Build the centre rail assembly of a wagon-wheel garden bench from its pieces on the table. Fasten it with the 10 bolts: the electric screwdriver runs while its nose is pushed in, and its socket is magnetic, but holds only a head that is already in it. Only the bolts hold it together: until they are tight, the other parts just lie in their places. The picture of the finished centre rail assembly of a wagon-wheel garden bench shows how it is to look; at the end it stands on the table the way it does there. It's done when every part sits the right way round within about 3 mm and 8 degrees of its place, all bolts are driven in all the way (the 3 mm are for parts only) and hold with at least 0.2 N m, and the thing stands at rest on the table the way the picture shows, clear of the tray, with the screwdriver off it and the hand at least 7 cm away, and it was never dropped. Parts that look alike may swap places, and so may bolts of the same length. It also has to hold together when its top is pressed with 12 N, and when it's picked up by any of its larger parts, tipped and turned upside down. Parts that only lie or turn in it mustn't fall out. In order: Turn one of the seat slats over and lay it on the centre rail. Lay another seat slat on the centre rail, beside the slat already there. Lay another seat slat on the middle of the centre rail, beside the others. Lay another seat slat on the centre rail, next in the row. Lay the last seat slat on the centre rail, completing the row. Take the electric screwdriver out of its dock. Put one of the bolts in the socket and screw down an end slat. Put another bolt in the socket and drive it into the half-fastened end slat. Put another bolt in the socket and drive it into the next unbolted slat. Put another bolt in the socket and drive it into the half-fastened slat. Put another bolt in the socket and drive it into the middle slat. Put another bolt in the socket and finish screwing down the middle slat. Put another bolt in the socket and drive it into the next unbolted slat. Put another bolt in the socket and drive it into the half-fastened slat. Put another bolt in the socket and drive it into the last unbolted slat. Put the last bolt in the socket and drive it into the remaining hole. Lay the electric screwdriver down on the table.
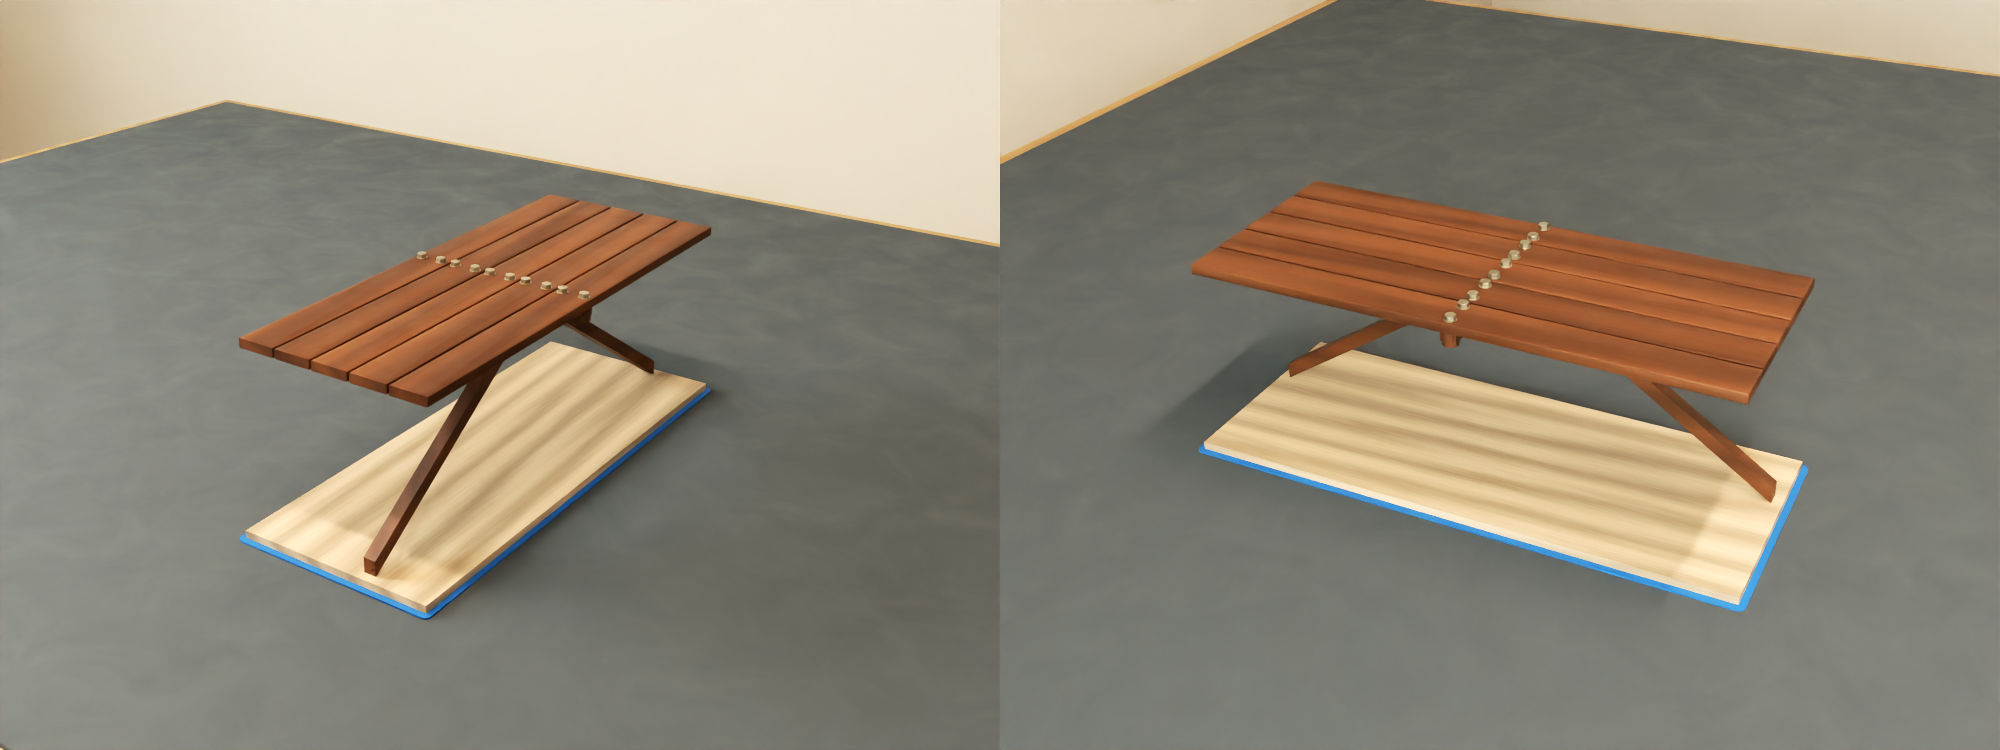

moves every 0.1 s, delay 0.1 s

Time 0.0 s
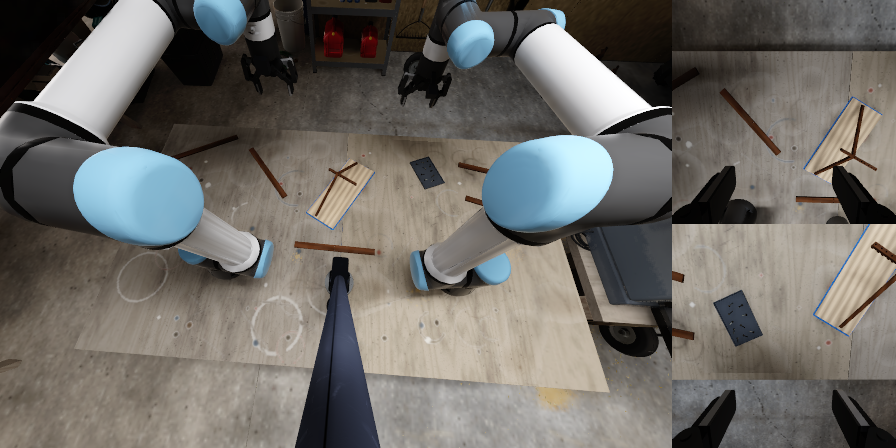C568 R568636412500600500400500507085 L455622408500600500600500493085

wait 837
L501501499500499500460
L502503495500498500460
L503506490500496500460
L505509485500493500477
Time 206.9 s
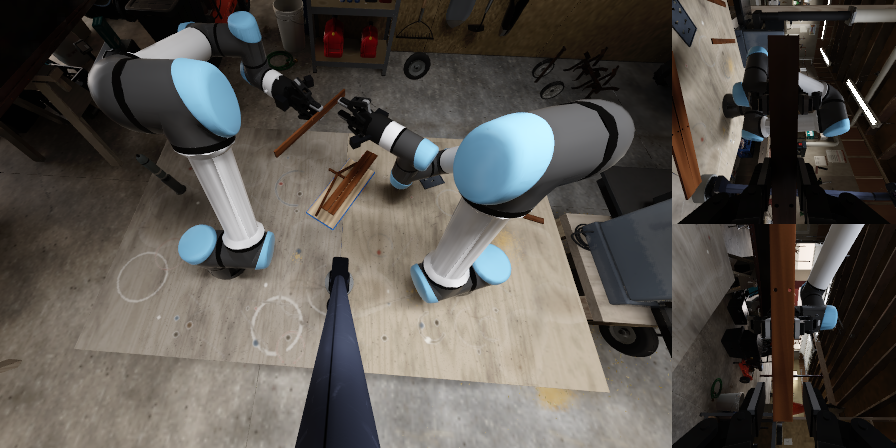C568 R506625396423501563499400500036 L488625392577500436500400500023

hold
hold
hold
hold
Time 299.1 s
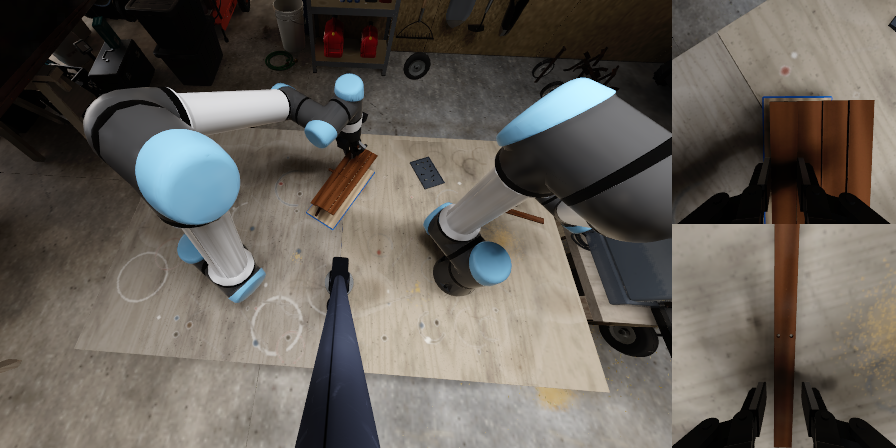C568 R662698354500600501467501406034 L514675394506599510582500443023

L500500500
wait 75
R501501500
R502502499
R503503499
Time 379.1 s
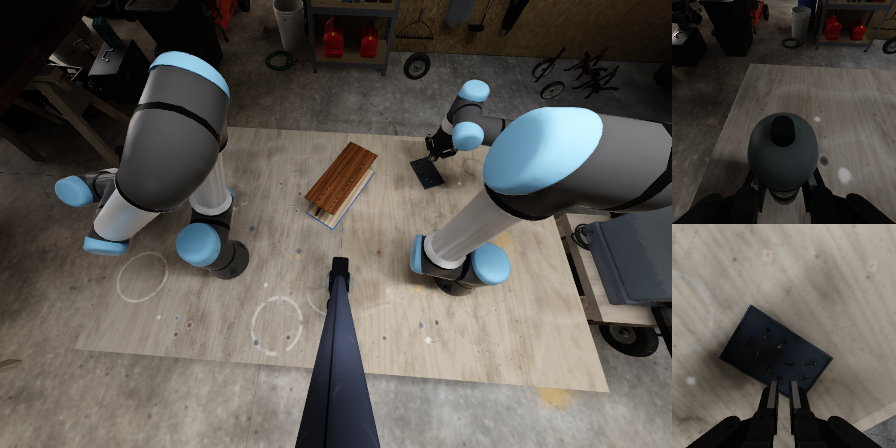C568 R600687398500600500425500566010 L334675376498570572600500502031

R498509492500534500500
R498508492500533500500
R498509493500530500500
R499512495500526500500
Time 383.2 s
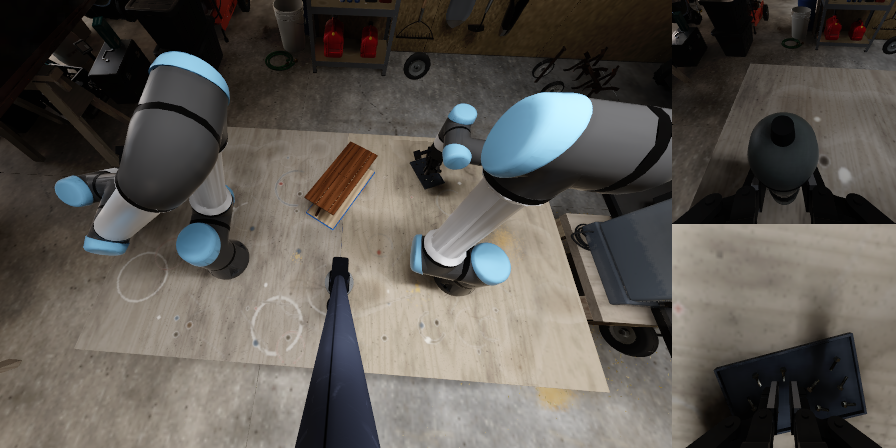C568 R599702393500600500494500600011 L334675376498570572600500502031

R499505500500499500500
R500504500
R500504500
R500504500
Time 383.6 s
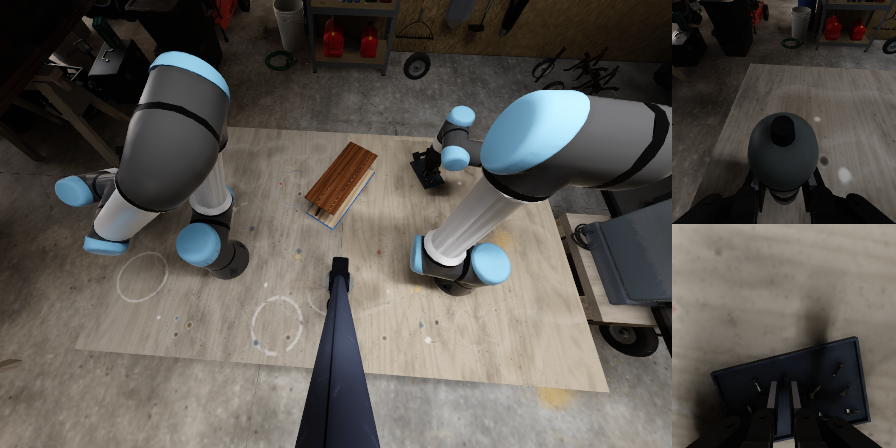C568 R598704393500600500492500600011 L334675376498570572600500502031

R500504500
R500504500
R500503499
R500500500 L500500500
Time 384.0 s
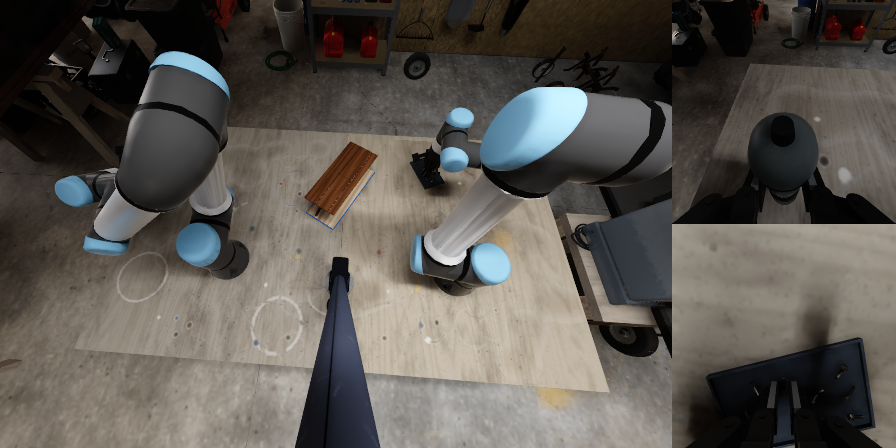C568 R599706393500600500492500600011 L334675376498570572600500502031

hold
hold
hold
hold
R500500500500500500495
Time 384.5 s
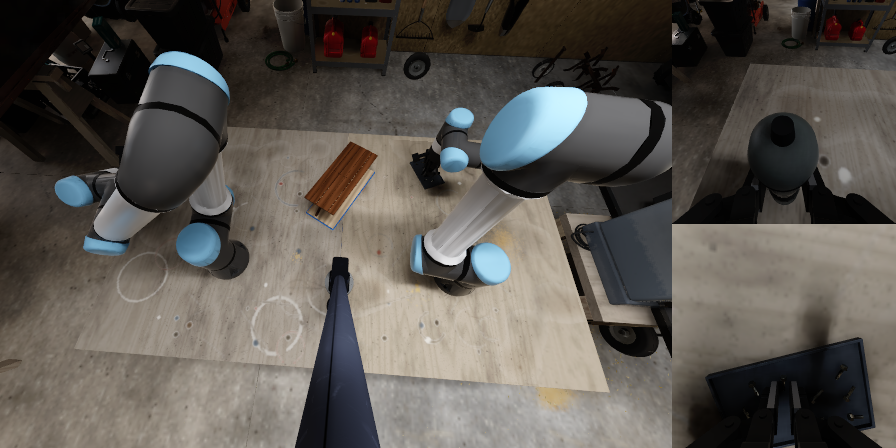C568 R599706393500600500492500600010 L334675376498570572600500502031

R500500500500500500495
hold
hold
hold
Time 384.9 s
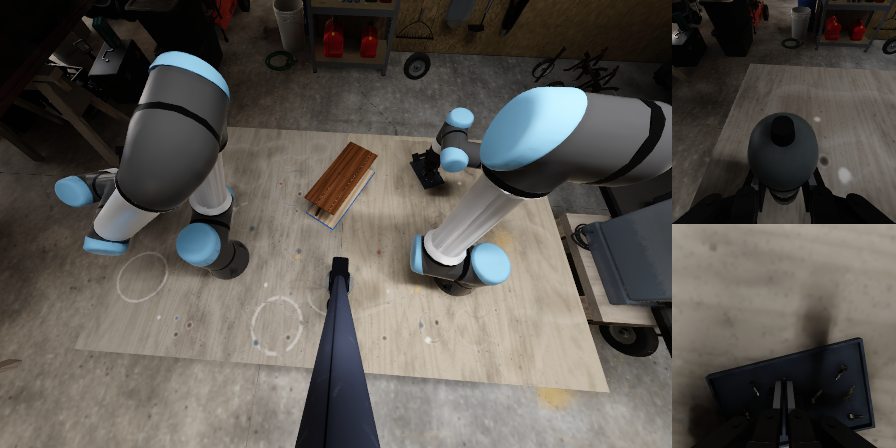C568 R599706393500600500492500600002 L334675376498570572600500502031

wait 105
R500499500 L500499500
R500495500 L500495500
R500490500 L500489500
R500484500 L500482500
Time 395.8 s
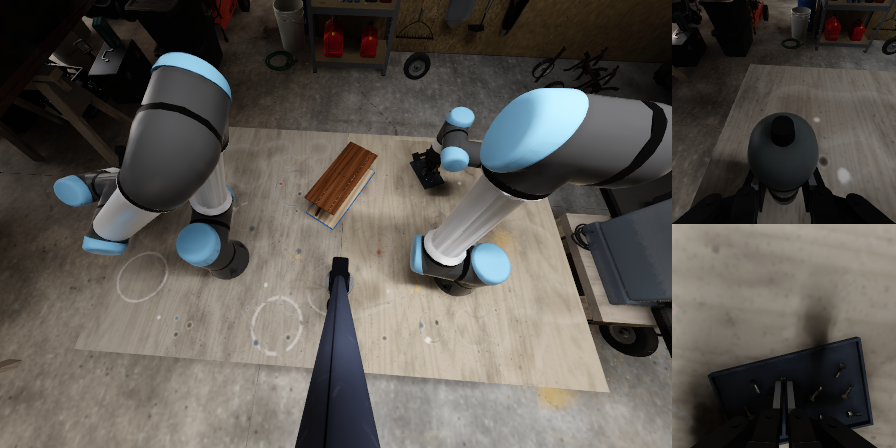C568 R599703393500600500492500600002 L334673376498570572600500502031

R500478501 L500475500
R500470501 L500468500
R498465501499499503500 L501462500
R494463501495496511500 L502457501
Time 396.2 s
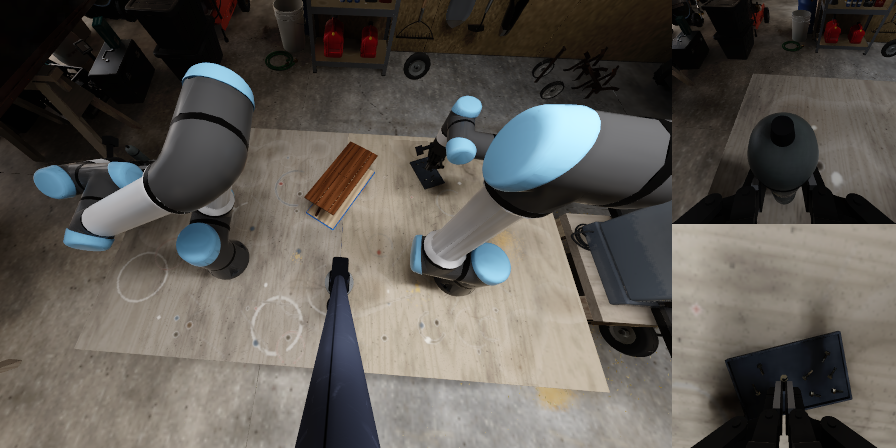C568 R598693393499600500492500600002 L334663376498570572600500502031

R491464503491493521500 L507454503501502500500
R488475504489490528500 L521460506501505501500
R486485505487489533500 L536470510502509501500
R486491506486489535500 L546482513502511501500
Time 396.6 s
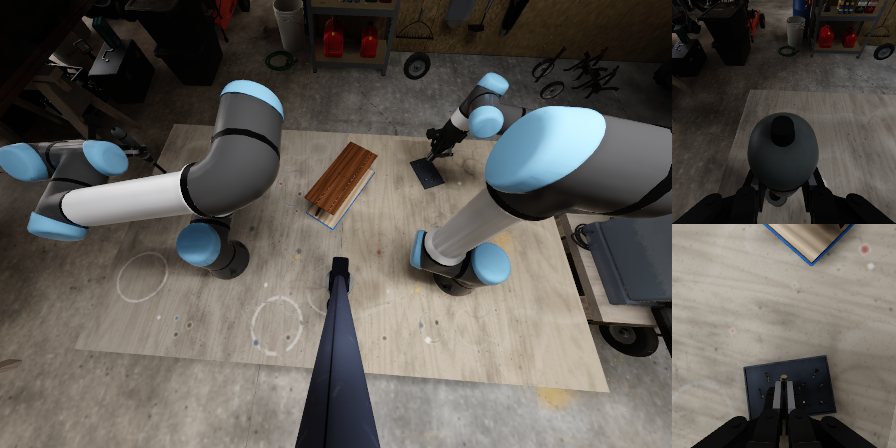C568 R593680395464592483477508597002 L343644378501569573600502496031

R487490506487489535500 L550490515502512501500
R487490506487489535500 L552493515503513501500
R487490506487489534500 L551494514503513502500
R487490506486489534500 L551494515502513502500
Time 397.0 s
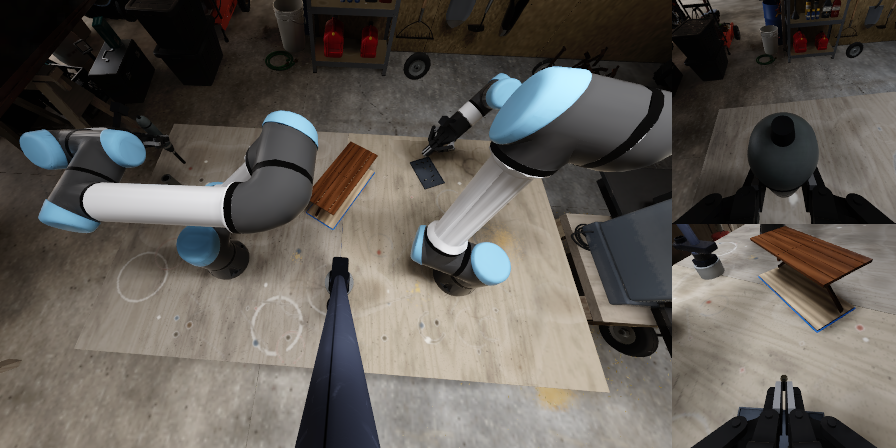C568 R588676397433565463459509591002 L362641384511566574598505481031

R486489505487489533500 L551494515502513501500
R484492502488490530500 L551494516503512501500
R483495498490493524500 L551494515503512501500
R482500493494496515500 L552495514503512501500
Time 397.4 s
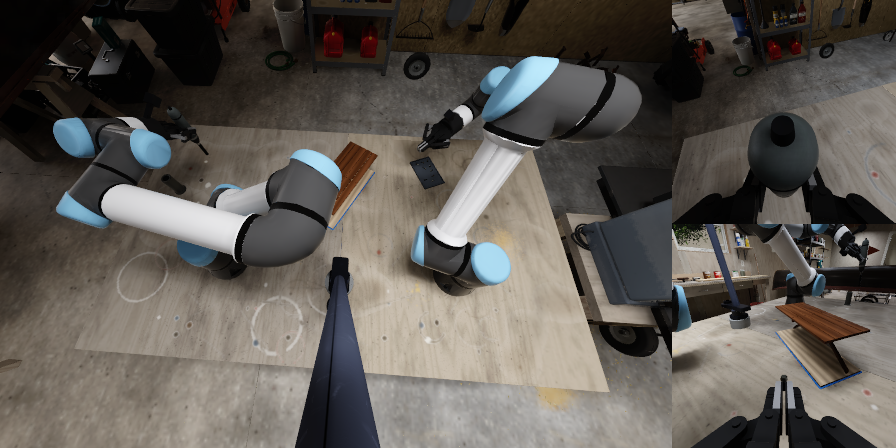C568 R582672398421525445443502582002 L384639390522565573593508464031

R482503489 L553495514503512502500
R485503489 L553496515503512502500
R491502493 L552495515503512502500
R496501497 L550494515503512502500
